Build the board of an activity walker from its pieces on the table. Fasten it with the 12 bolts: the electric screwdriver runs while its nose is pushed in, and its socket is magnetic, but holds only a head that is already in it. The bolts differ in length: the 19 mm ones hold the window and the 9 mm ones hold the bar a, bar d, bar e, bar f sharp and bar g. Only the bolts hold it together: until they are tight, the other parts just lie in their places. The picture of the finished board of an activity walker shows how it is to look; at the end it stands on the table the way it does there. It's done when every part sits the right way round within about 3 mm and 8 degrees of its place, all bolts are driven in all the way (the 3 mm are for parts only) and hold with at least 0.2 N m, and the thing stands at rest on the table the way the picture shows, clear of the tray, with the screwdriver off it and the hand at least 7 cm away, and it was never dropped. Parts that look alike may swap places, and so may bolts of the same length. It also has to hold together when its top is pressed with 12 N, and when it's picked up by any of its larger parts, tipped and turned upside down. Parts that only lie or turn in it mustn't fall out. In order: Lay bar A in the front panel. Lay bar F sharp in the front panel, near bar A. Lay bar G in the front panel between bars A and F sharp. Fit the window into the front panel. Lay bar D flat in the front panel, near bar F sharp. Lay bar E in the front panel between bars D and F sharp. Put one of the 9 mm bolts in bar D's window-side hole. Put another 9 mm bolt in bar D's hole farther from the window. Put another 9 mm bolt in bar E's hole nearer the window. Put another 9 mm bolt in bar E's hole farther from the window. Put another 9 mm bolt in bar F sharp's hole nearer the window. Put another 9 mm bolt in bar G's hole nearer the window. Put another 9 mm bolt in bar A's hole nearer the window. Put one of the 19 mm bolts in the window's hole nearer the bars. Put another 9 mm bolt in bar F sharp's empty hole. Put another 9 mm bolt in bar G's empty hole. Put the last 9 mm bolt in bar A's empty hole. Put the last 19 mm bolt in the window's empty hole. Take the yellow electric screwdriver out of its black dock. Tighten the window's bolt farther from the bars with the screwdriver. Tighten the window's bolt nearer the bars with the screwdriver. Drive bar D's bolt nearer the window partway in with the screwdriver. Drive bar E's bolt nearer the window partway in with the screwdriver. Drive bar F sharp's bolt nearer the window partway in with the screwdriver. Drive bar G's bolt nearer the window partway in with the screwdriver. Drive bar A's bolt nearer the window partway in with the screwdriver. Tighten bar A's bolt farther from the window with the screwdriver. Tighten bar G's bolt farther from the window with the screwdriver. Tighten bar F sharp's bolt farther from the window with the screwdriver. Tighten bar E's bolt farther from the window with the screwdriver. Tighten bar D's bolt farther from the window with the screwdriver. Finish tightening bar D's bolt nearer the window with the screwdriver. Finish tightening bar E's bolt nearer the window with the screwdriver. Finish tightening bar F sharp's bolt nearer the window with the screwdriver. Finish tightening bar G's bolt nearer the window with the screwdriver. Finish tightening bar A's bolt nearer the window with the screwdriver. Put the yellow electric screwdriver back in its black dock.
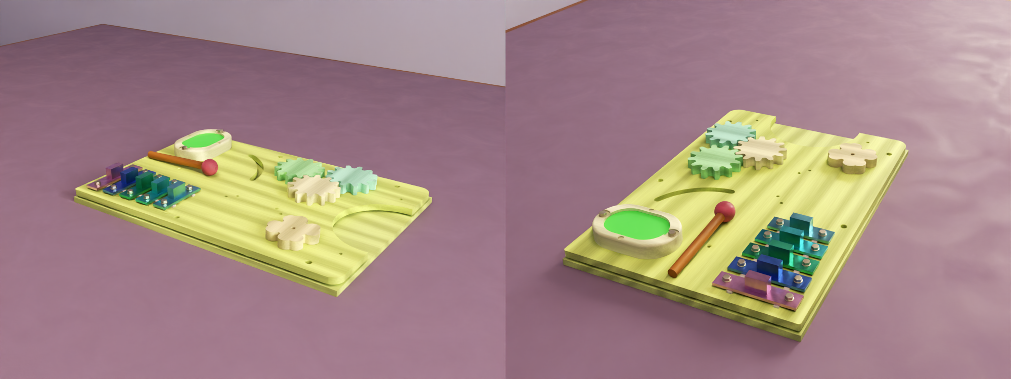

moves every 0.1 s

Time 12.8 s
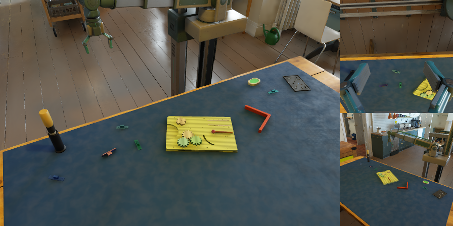C542 R414645520500600500590500544096e433592535

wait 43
R500496500
R500489500
R500479500
R500471500e500471500
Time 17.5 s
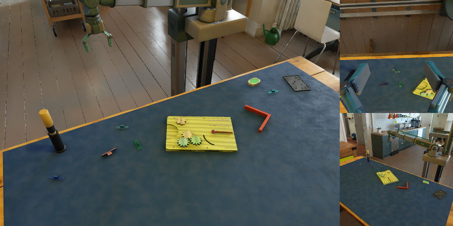C542 R414642520500600500590500544096e433590535

R500467500e500466500
R500468500e500465500
R500476500
R500486500e500482500
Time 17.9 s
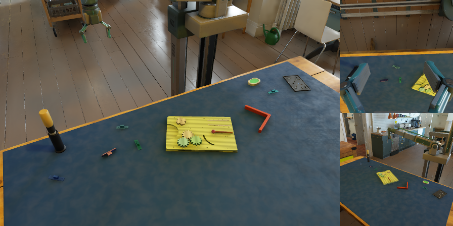C542 R414631520500600500590500544096e433579535

hold
hold
hold
hold
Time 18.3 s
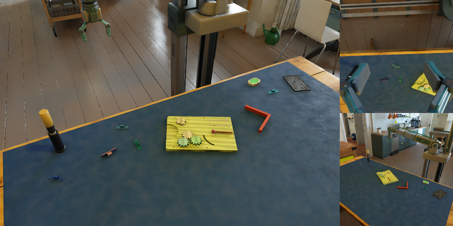C542 R414630520500600500590500544096e433578535

hold
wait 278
R500497500
R500494500500501500500
R501493498501505500500
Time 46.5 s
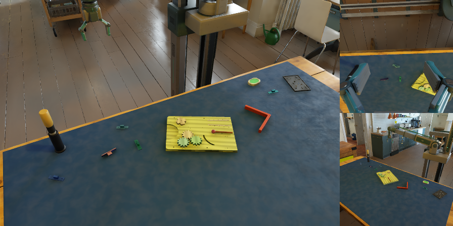C542 R414629520500600500590500544096e433577535

R503494496502511501495
R505500492503519501500
R507506489505527502491
R509516486506534501500
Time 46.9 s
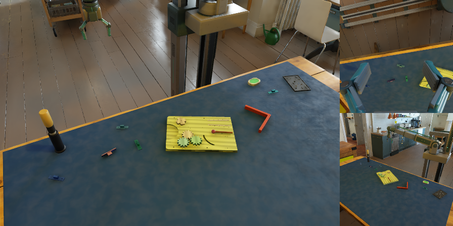C542 R415628518499600503596500527088e435576532

R510523483507540501494
R511528482508543500500
R511529481508544499497
R512530481508544497500
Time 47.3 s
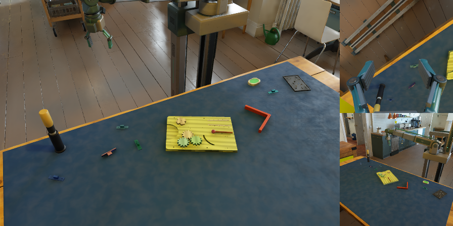C542 R419637512503599512598500478077e435584522

R512529481507544497497
R512530482507544496500
R511531483506544495496
R511532482506544494500
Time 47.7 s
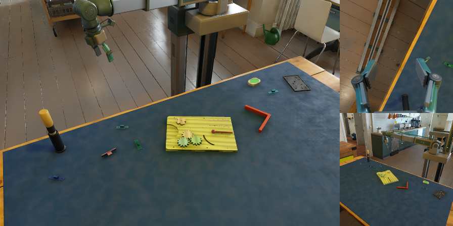C542 R423647506515598516574500433067e433594514

R511531481505544493497
R512531481504544493500
R512530482503544492497
R511530482502545492500
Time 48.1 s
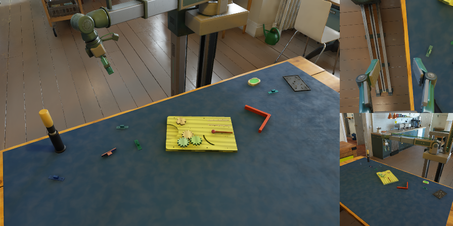C542 R427658500529595509531500405059e428604511

R510530481501545492496
R510530481500545492500
R511530480498544492497
R511529480497544492500
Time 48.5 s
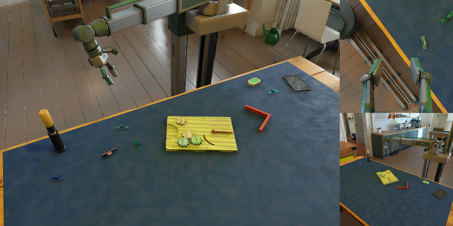C542 R430668493539592492479500402050e427615514

R511529479496544492497
R510529479496544493500
R510529479495544494496
R510529479494544495500
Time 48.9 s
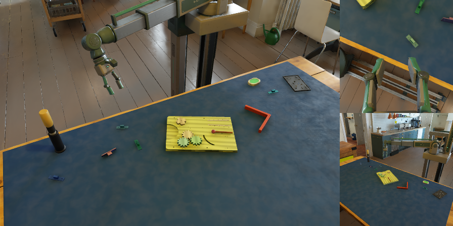C542 R434678486536588468433500426041e432626520

R509529478493544495497
R509530479493543496500
R508529481493540497500
R507527485494534499500
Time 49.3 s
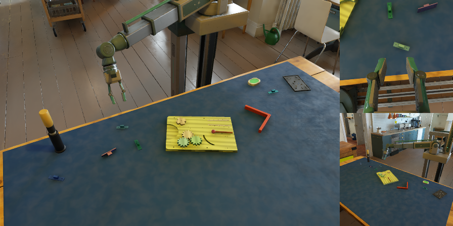C542 R437688478519583447406501467038e444637525

R506524489495527500500
R504518493496518501500
R502513497498510500500
R501506499499504500503
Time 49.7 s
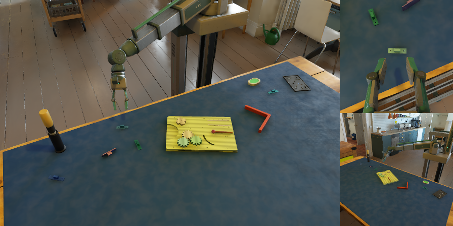C542 R439695475505580440400500492038e453644527

R500503500500501500503
R500501500500500501503
R500500500500500500494
R500500500500500500500
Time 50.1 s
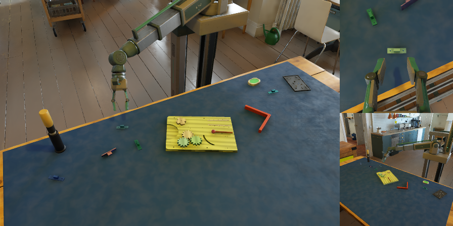C542 R439696475504580440400500493041e453645527

hold
hold
hold
hold
hold
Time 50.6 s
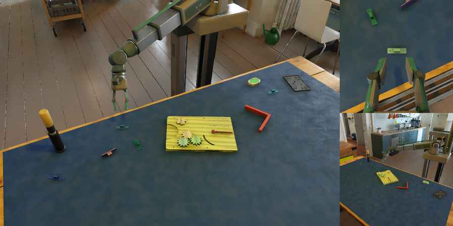C542 R439696475504580440400500493036e453645527

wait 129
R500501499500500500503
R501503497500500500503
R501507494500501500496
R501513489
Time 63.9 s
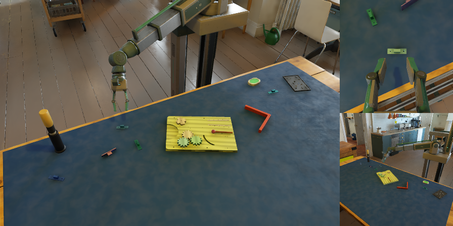C542 R439697474504580440400500493038e453646526

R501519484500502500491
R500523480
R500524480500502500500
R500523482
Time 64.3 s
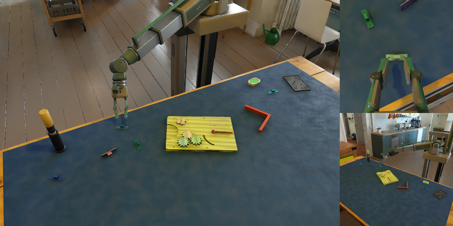C542 R439704469503580440400500495029e453652521

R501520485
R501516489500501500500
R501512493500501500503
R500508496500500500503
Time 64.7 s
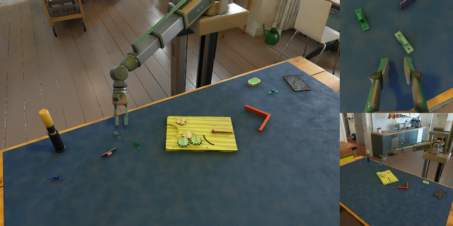C542 R439710464502580440400500497029e453657516

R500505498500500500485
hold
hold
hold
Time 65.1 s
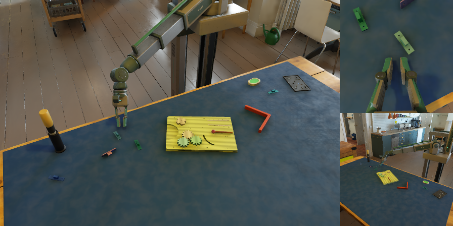C542 R439711464502580440400500497014e453658516

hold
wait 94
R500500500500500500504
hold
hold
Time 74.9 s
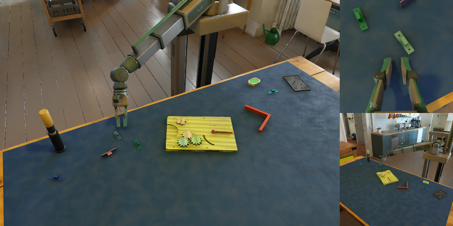C542 R439711464502580440400500497018e453658516

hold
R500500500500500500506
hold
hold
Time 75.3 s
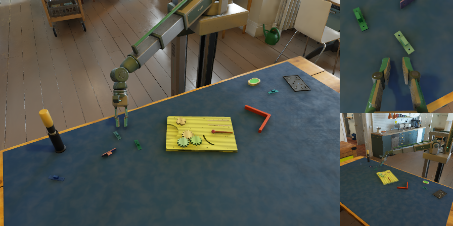C542 R439711464502580440400500497024e453658516

hold
R500499500500500500504
R500496500
R500491499
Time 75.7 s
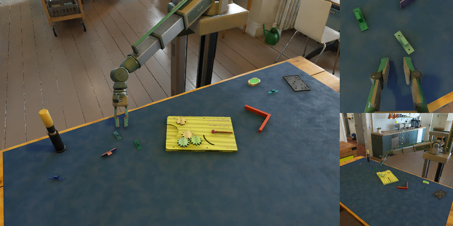C542 R439711464502580440400500497028e453658516

R500485499500499500500
R500480499501496500500
R501478500503490501500
R502479500505482501500
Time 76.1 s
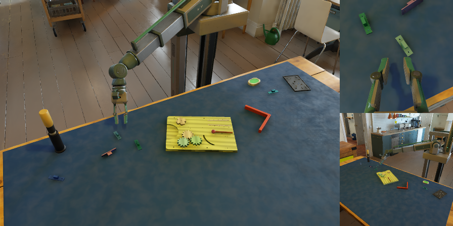C542 R439705463504581441400500492028e452653515

R503484500508474502500
R503489499510466503500
R503494499511461504500
R503497499511457506500
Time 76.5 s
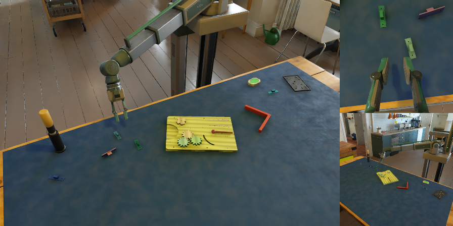C542 R440700463520587454409499458028e445646508

R502498499511456507500
R502499499510456509500
R502499499509456510500
R503499500507456511500
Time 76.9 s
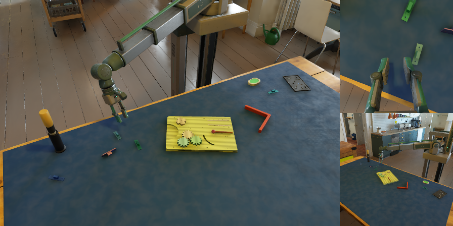C542 R441700463529593478442499419028e440643494

R503498500506456511500
R502499500504456511500
R502499499502455510500
R501499499501455508500
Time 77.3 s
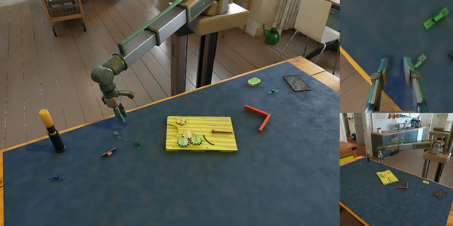C542 R442699463523597497491499400028e444640484

R501498499500455506500
R501498499499455504500
R502498499499454502500
R502498499500454501500
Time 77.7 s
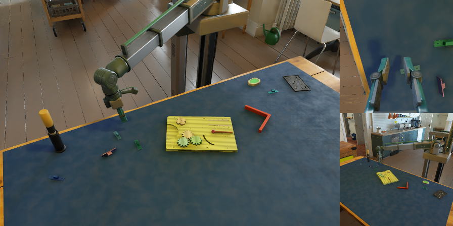C542 R442699463516599507543500410028e447639479

R502498498500454500500
R502498498500454500500
R502498499500454500500
R502498499500454500500
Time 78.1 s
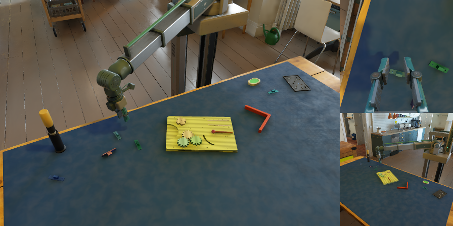C542 R442698462510599514583500445028e451639475

R502498498501454500500
R502498498500454500500
R502498498500454500500
R502498499500454500500
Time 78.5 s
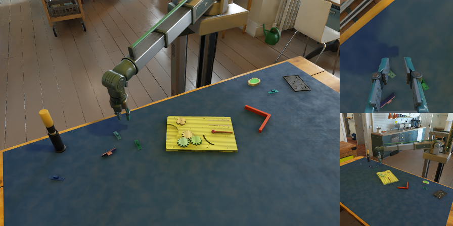C542 R443698461501599517600499496028e456638473

R501498498501454500500
R501498498502454501504
R502498497503454502500
R502498498505454504500
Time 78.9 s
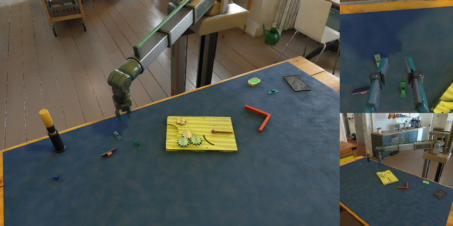C542 R444697461491598517588500548032e462637473

R502498498507455506500
R501498498507456508500
R501498497507456510500
R501498498506456512500
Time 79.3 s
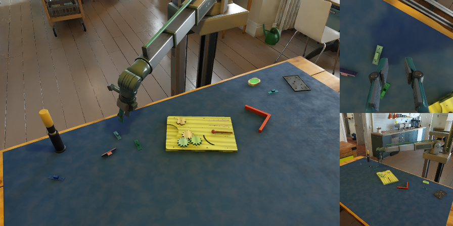C542 R444696460474595515551500586032e471638473

R501498498504456513500
R502497498503456513505
R502497497501456513500
R501498496499456513503
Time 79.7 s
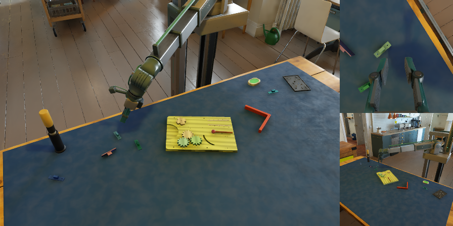C542 R445695459456590501502500600032e481640481

R502499496498458513500
R502500496496461512500
R502502497496467510500
R501505498496475507500
